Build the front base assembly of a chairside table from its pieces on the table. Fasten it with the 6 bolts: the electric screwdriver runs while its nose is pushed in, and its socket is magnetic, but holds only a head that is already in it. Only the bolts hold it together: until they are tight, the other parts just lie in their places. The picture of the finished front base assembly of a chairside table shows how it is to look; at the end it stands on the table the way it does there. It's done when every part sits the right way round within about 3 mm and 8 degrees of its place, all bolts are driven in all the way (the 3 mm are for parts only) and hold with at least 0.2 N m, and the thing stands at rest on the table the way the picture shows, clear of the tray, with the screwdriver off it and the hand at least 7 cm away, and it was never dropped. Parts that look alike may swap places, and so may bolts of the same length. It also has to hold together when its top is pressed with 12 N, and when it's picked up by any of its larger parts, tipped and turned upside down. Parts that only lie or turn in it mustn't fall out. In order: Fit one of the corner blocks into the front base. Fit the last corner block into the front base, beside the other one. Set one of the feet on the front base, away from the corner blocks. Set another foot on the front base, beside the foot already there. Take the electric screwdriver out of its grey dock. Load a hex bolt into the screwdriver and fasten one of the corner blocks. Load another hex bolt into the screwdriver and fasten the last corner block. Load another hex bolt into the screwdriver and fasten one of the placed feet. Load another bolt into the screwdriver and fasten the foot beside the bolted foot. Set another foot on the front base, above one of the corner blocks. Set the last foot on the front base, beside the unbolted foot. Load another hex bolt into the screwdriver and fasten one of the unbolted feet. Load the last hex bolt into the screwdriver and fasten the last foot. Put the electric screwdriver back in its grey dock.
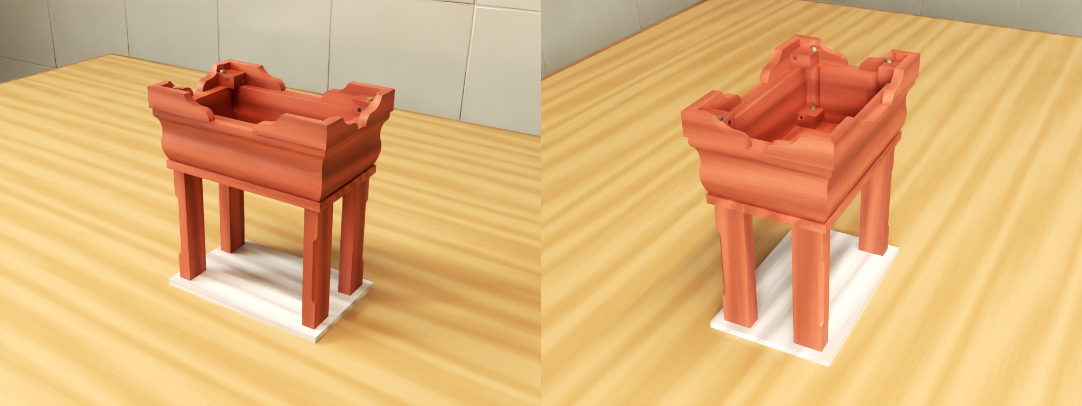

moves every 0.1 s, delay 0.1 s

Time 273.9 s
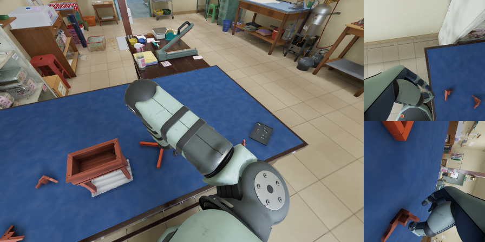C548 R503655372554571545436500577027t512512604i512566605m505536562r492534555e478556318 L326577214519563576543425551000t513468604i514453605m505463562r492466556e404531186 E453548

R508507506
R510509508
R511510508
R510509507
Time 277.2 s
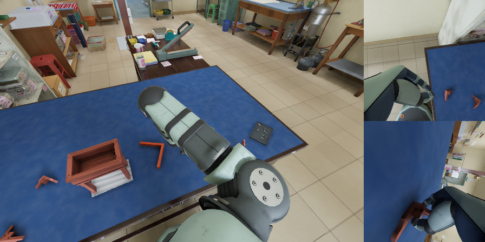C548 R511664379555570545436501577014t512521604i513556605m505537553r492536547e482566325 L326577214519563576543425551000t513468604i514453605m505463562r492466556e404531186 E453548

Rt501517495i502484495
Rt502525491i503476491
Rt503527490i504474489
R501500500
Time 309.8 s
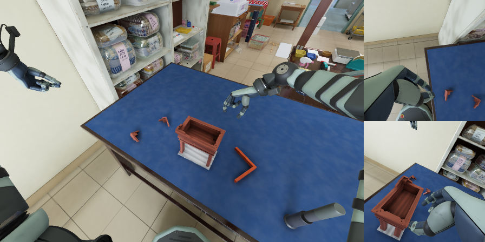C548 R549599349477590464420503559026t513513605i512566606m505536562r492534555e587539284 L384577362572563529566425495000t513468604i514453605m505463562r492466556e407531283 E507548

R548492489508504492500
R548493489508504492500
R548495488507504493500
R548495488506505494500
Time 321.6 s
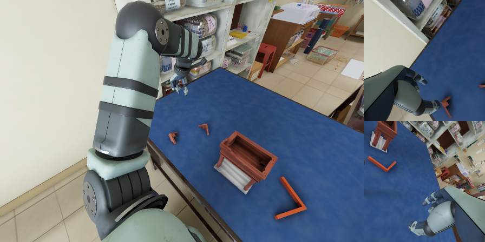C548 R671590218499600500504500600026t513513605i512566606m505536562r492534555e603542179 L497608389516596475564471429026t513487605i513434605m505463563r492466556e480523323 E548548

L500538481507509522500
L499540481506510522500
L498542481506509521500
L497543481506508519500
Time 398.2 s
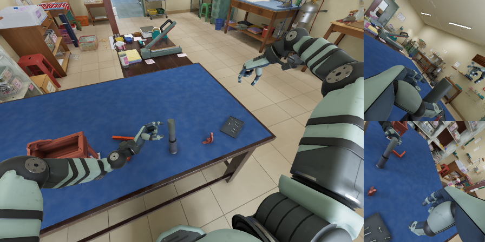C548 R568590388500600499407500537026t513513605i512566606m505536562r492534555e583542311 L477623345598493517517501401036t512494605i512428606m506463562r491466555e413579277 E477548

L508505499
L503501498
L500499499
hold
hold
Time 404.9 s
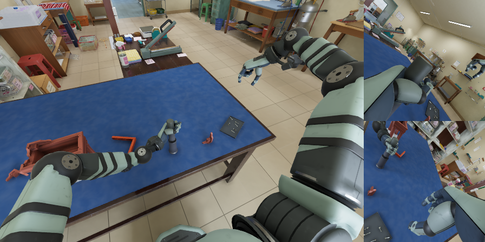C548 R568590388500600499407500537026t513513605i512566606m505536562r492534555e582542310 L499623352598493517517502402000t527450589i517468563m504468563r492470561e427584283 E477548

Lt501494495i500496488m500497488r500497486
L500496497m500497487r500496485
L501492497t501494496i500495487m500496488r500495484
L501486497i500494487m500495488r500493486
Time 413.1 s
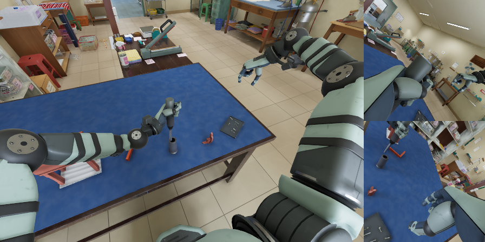C548 R568590388500600499407500537026t513513605i512566606m505536562r492534555e583542310 L500595351598493517517501402000t529445586i517470560m505471559r493474555e423559280 E477548

Lt498491494
hold
Lm500491486
Lr499489489
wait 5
Lt499491494m501492485
Lr499489488
hold
L499495498
L499490498t498491493
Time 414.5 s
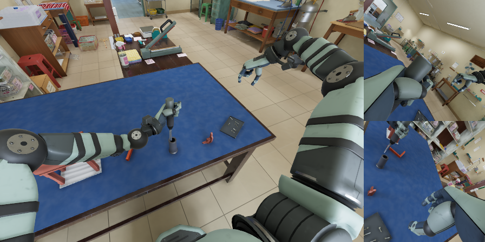C548 R568590388500600499407500537026t513513605i512566606m505536562r492534555e583542310 L500595351598493517517501402000t529445586i517470560m505470559r492473555e423559280 E477548

L499482498
L499475499500500501500
L499467500
L500461500
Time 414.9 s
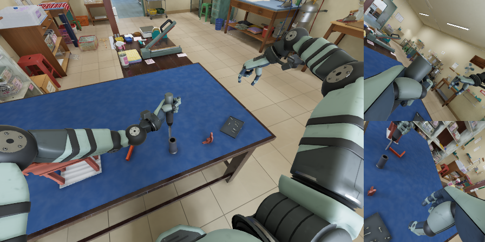C548 R568590388500600499407500537026t513513605i512566606m505536562r492534555e583542310 L500589352598493517517501402000t529445585i517470560m505470559r492473555e423554278 E477548

L500455501r499490487
L501451503
L502450504
L502449505
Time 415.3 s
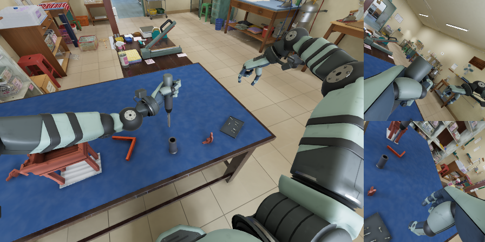C548 R568590388500600499407500537026t513513605i512566606m505536562r492534555e583542310 L500570353598493517517501402000t529445585i517470560m505470559r492474555e423541273 E477548

L502449506t498492495
L502449506
L501454505
L501461503500500501500m500492485r499489488
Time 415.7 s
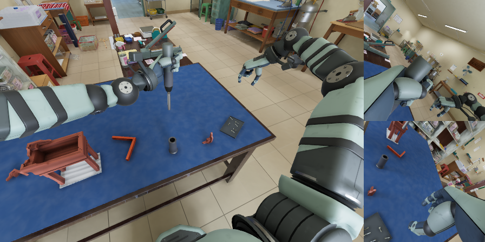C548 R568590388500600499407500537026t513513605i512566606m505536562r492534555e583542311 L502548356598493517517501402000t529445586i517470560m505470559r492474555e425531267 E477548

L501471502
L501479501
L501488500
hold
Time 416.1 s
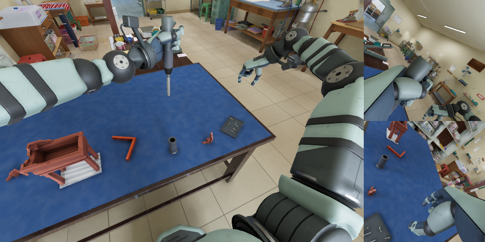C548 R568590388500600499407500537026t513513605i512566606m505536562r492534555e583542311 L502535358598494517517501401000t529445586i517470560m505470559r492474555e427527264 E477548

L499499498
hold
hold
hold
Li502494483 B504499505
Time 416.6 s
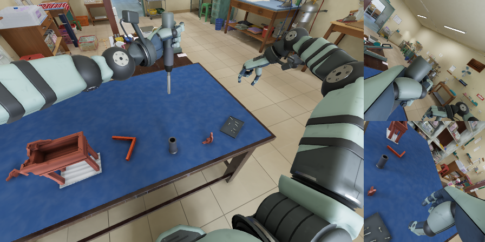C548 R568590388500600499407500537026t513513605i512566606m505536562r492534555e583542310 L502534359598494517517501402000t529445586i517470560m504470559r492474555e428527264 E477548

B512496519
Lr500489488 B523492537
B533490552
Li501494483 B539489559
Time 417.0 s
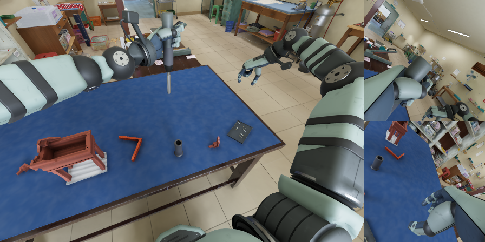C548 R567589389499600500407500537026t513513605i512566606m505536562r492534555e583542309 L502534360598494517517502402000t529445586i517470560m505470559r493474555e428527266 E477548

B538489558
B533490551
B524492538
B512496520
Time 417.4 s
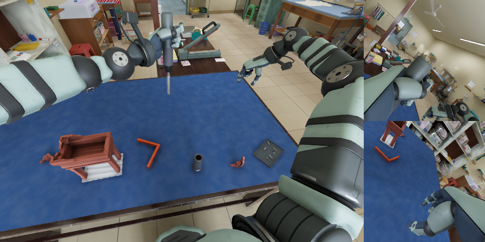C549 R568590387500600498407501537026t513513605i512566606m505536562r492534555e584542306 L502535358598494517517501402000t529445586i517470560m505470559r493474555e429527261 E477548

hold
Lm500492486r499489489
hold
hold
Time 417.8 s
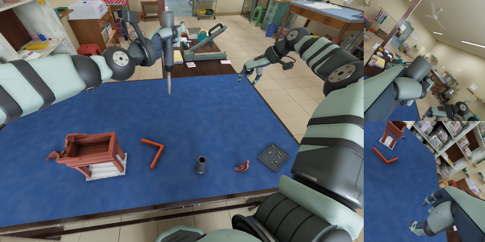C548 R568589388500600500407500537026t513513605i512566606m505536562r492534555e583541311 L503534358598494517517502401000t529445586i517470560m504470559r493474555e427526264 E477548

hold
hold
hold
hold
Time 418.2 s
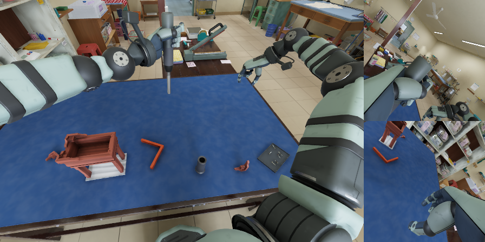C548 R568590388500600499407500537026t513513605i512566606m505536562r492534555e583542310 L502534359598494517517501402000t529445586i517470560m504470559r493474555e428527263 E477548

hold
hold
Lm501492486
R499501498 L499501499
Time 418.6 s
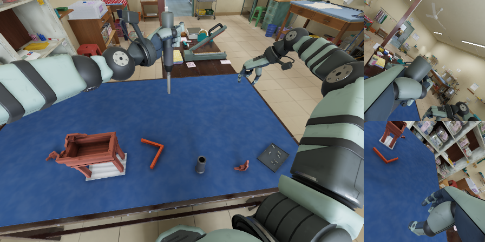C548 R568590388500600499407500537026t513513605i512566606m505536562r492534555e582542311 L502534359598494517517501402000t529445586i517470560m504470559r493474555e428527264 E477548

R499506497e500510502 L500505497r499489488e501509502
R499513497e500518502 L500513497e501517502
R500520497e499525502 L499520498e502524502
R499524498e500529502 L499524499t499492494e502528502
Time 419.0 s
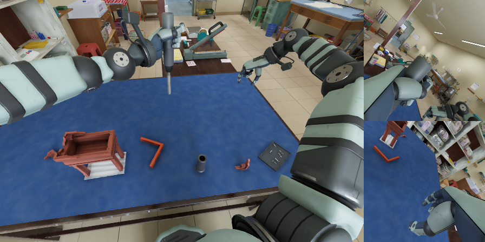C548 R568590388500600499407500537026t513513605i512566606m505536562r492534555e583541311 L502535359598494517517501402000t529445586i517470560m505470559r492474555e428526264 E477548

R499527498e499531502 L499526498e502530501
R499525498e500530501 L499524498e503529500
R499520497e500527499 L499520497e503526500
R499513497e500520499 L500513497e504521500
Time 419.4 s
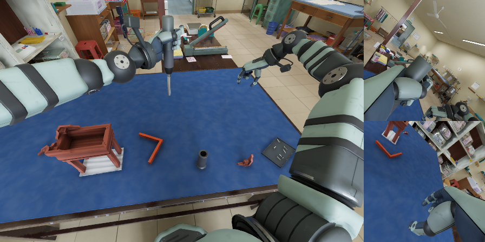C548 R568592388500600499407500537026t513513605i512566606m505536562r492534555e582542311 L502536359598494517517501402000t530445585i517470560m505470559r492474555e427526264 E477548

R499505497 L500505497
Lt498493495m500492486
hold
hold
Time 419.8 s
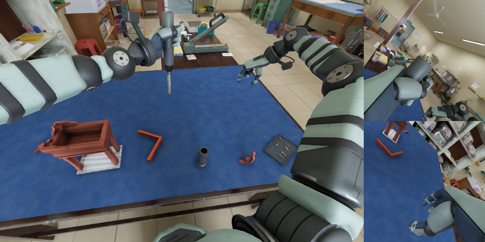C548 R568590388500600499407500537026t513513605i512566606m505536562r492534555e583542311 L503534359598494517517501402000t530445585i517470560m505470559r492474555e428527264 E477548

hold
Lt499493496
L499498498
hold
hold
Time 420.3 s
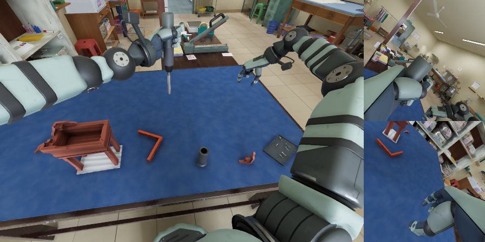C548 R568590388500600499407500537026t513513605i512566606m505536562r492534555e583542311 L502534359598494517517501402000t530445586i517470560m505470559r492474555e428527264 E477548

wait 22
Li500494484
hold
hold
hold
Li501494484
hold
Lr498490488
hold
hold
Lr499489488
hold
Lr500489488
hold
hold
hold
Li502494484
hold
L500498500
L500498501
L500499500
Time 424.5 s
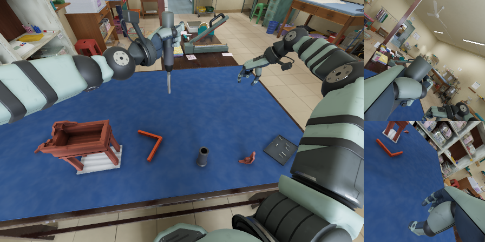C548 R568590388500600499407500537026t513513605i512566606m505536562r492534555e583542311 L503534359598494517517501402000t530445586i517470560m505470559r492474555e428527264 E477548

Li501494484
hold
hold
L499498498
hold
Lt498493495
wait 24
Li500494484
hold
Lt499494496
hold
Rt500497500i500504500
Rt500490501i500511501 Li501494484
Rt500483500i500517499 Lr500489489
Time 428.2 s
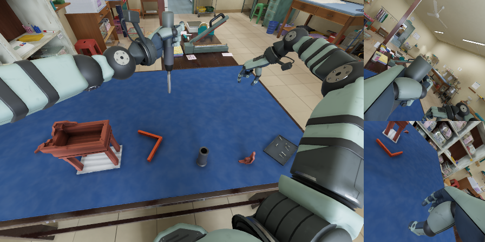C548 R568590388500600499407500537027t513512605i512567606m505536562r492534555e583542311 L503534360598494517517501402000t530445585i516470560m505470559r492474555e428527265 E477548

Rt500481499i501517498
Rt500486498i501512498
hold
hold
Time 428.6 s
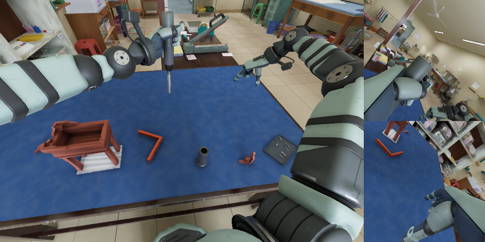C548 R568590388500600499407500537058t513492604i513588604m505536562r492534555e583542311 L503534360598494517517501402000t530445585i516470560m505470559r493474555e428527265 E477548

Li501494484
Lr499489488
hold
hold
hold
hold
Li502494484
hold
hold
hold
hold
hold
hold
Li501494484
hold
hold
Lt498494497
Lr498489488
hold
hold
hold
Lt498493495
Lr500489488
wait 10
R501501496 L499498499501500500500i501493484
R504503493 L499498500503500499500
R508506489t500503501i499496501 L500497500504500498500r499489489
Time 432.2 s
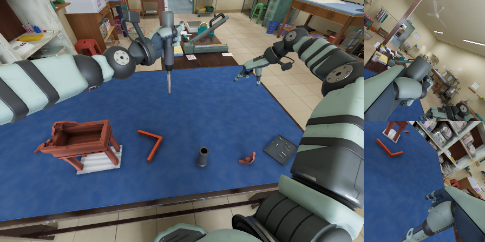C548 R568590388500600499407500537060t513489603i513587604m505536562r492534555e583542310 L502534360598493517517502402000t530445586i517470560m505470559r492474555e428528265 E477548

R512510486499499500500t500507502i499493500 L500497501504500498500
R516513482499498500500t500509499i500491495 L499497500504500498500
R520515479499497501500t500510494i500491490 L499498499
R524517476499496501500t500511489i500491487 Lt499494496
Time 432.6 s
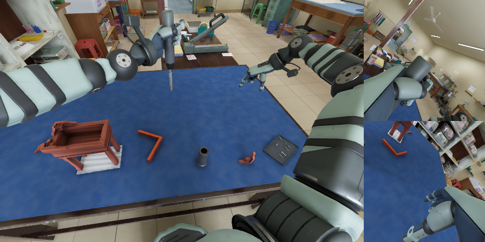C548 R574595383500600498407501536049t513496605i512579605m505536562r492534555e586541307 L503533361598489517517507402000t529445586i516470560m505470559r492474555e428530267 E477548

R527520472498496500500t500510488i500491491
R528523471498496500500t500510491i501491495
R527524473498496501500t500510496i501491499
R527525473497495501500t501510498i501490500
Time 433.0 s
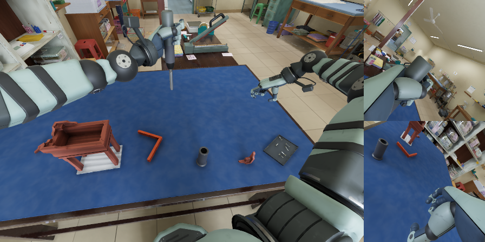C548 R586604372499600496405500530029t513510592i513566592m505536562r492534555e592542303 L503533361598489516517507402000t530445586i516470560m505470559r492474555e428530267 E477548

R528526473497495500500t501510499i501490500
R527528474498496500500t502509500i501495500
R525528476499496500500t501506500i501496500
R524530477498497500500i500499500
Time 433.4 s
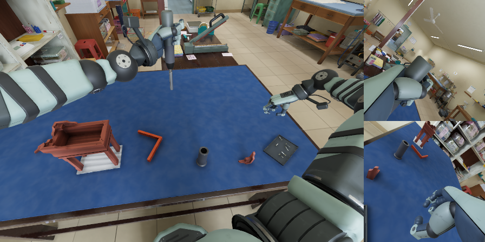C548 R598616361498600492403500524012t514522591i514555592m506536562r492534555e599549301 L502533361598489517517507402000t530445586i516470560m505470559r492474555e428530267 E477548

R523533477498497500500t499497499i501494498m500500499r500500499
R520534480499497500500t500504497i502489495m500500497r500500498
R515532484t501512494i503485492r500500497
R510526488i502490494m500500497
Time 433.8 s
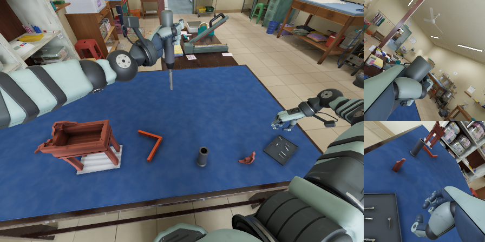C548 R609631353498599490402500519007t514524590i516549590m506536561r492534554e604559299 L502533361598489517517507402000t530445586i516470560m505470559r492474555e428530267 E477548

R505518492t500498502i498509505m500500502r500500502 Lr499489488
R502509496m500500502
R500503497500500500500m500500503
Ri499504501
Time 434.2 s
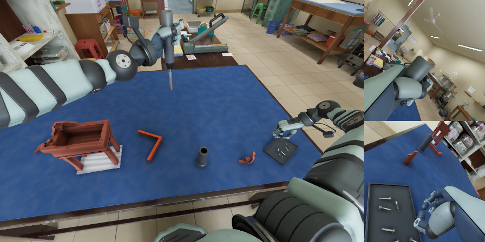C548 R612640350498599490402500519002t515529589i516549591m506536561r492534555e605565299 L502533361598489517518507402000t530445586i516470560m505470559r492474555e428530267 E477548

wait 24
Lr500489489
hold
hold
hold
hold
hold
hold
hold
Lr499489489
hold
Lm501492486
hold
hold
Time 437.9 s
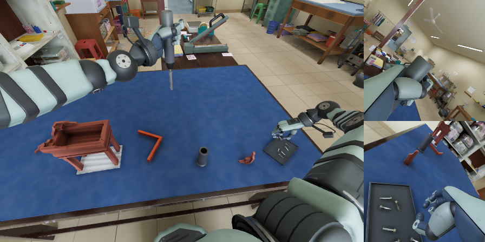C548 R612641349498599490402500518006t515526590i515553592m506536562r492534555e605565299 L502533361598488517517507402000t530445586i517470560m505470559r493474555e428530267 E477548

hold
Li502494485r499489488
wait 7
Lm500492486
Li501493485
hold
hold
Lr498489489
hold
hold
hold
hold
hold
Lr500489488
hold
hold
R499498496500498500500
R498498494500496500500
R497497491500493500500
R497496489500489500500
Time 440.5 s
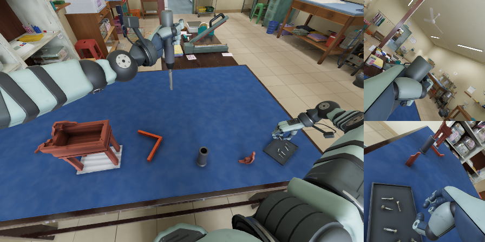C548 R612641348499599489401500514006t515526590i515553592m506536562r492534555e605565299 L502533361598488517517507402000t530445586i517470560m505470559r492474554e428530267 E477548

R496496488500486500500 Lr499489489
R496496487500484500500
R496499487500485500500
R496502488500489500500
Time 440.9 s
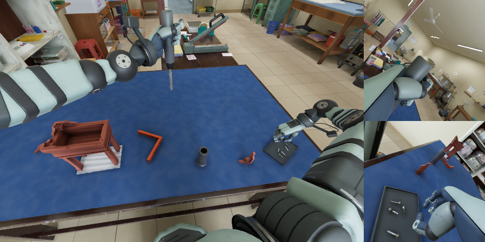C548 R611639344501599490400500492006t515526590i515553592m506536562r492534555e604564300 L502533361598488517517507402000t530445586i517470560m505470559r492474555e428530267 E477548

R497502491500493500500
R499501495 Lm500492486
hold
hold
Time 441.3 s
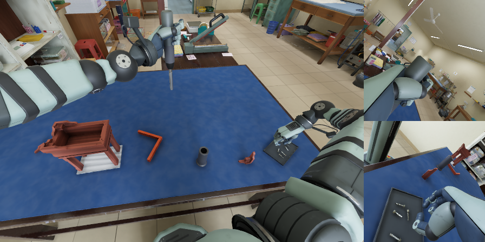C548 R610641341502599489401500484006t515526590i515553592m506536562r492534555e603564302 L502533361598488517517507402000t530445586i517470560m505470559r492474555e428530267 E477548

hold
hold
Li501494484
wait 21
Lt498493495
hold
hold
hold
R499499497 Lt498494496
R499504496500501500500
R499508496500503500500
R500511495501504500500
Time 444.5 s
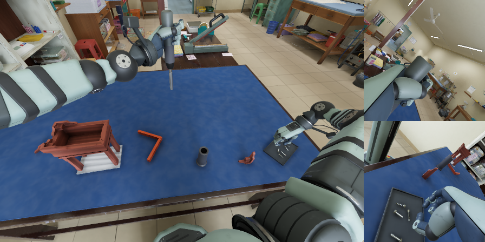C548 R610642341502599489401500484006t515526590i515553592m506536562r492534555e603564302 L502533361598488517517507402000t529445585i517470560m504470559r492474555e428530267 E477548

R500512494501504500500
R500512495
R500510497500502499500
R500508498
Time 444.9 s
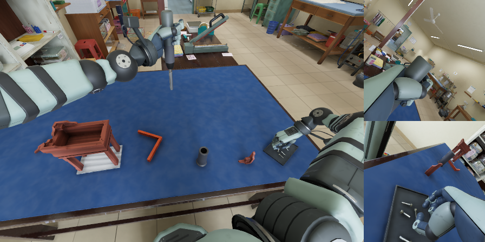C548 R610647340501599490401500489006t515526590i515553592m506536562r492534555e604566302 L502533361598488517517507402000t529445585i517470560m504470559r492474555e428530267 E477548

R499506498 Lt499494497
R499505498
R499503498
hold
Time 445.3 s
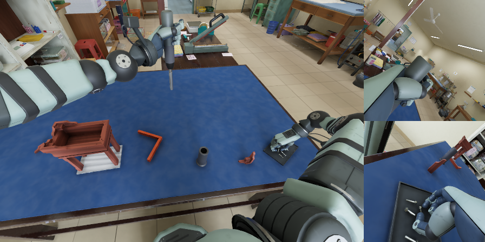C548 R611651340502599490400501491006t515526590i515553592m506536562r492534555e603568302 L502533361598488517517507402000t530445586i517470560m504470559r492474555e428530267 E477548

Rt500502500i500499500
Rt500505501i500496501
hold
Ri501496500
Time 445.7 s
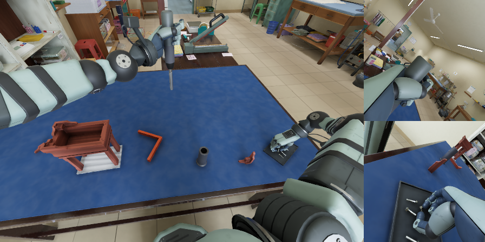C548 R611651340502599490400501491002t515529590i515551591m506536562r492534555e604568303 L502533361598488517517507402000t530445586i517470560m504470559r492474555e428530268 E477548

Rt500502500i501495500
Rt500502500i501495500 Lt498493495
Rt500502500i500496500
Rt500503500i500496500
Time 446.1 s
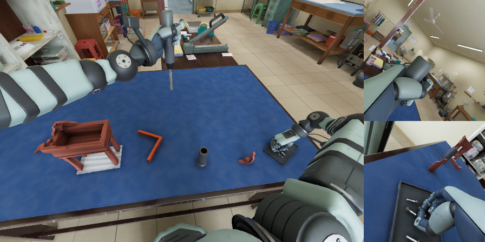C548 R611651340502599490400501491000t515532590i516545591m506536562r492534555e603568303 L502533361598488517517507402000t530445586i517470560m504470559r492474555e428530268 E477548

Rt500500499i500499500
Rt501502498i501497498m500500499r500500499 Lm501491486
Rm500500498r500500497
Rt500504499m500500497
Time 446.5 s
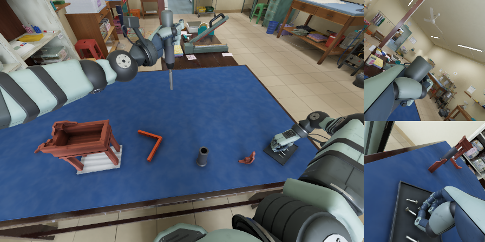C548 R611651340502599490400501491000t515533590i516544591m506536562r492534555e603568303 L502533361598488517517507402000t530445586i517470560m505470559r492474555e428530268 E477548

Rt500503499i500497499m500500497
Rr500501498
R499495498m500500498
R498489499m500500498r500501498 Lt499494496
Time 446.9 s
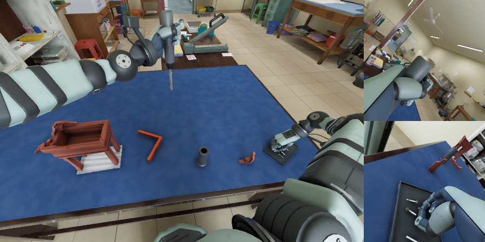C548 R611651339502599490400501491000t515533590i516544591m506536558r492535552e603568303 L502533361598488517517507402000t530445586i517470560m505470559r492474555e428530268 E477548

R493482499m500500497r500500498
R486478499500501501500r500500498
R477476502499503501500
R469475503497505502500t500502499m500501499
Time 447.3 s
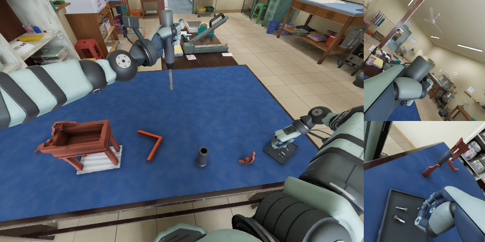C548 R606644340501599489400500492000t515533590i516543591m506537555r492535549e602562303 L502533361598488517517507402000t530445586i517470560m505470559r492474555e428530267 E477548

R461476504496508503500
R457478505495510505500e484480507 Lm500492486
R456480506493512506500i500498499m500500501
R457483507491513507500
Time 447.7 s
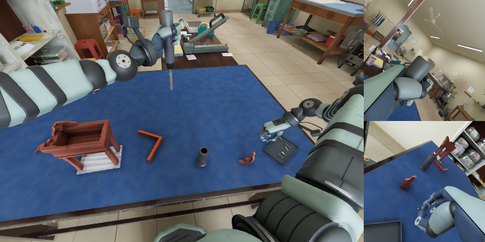C548 R589634342494598483400495505000t515533590i516543591m506537555r492535549e594550306 L502533361598488517517507402000t530445586i517470560m505470559r492474555e428530267 E477548

R457485507489513509500r500500501
R456486508488512510500
R455488507486512511500
R454489506485512511500
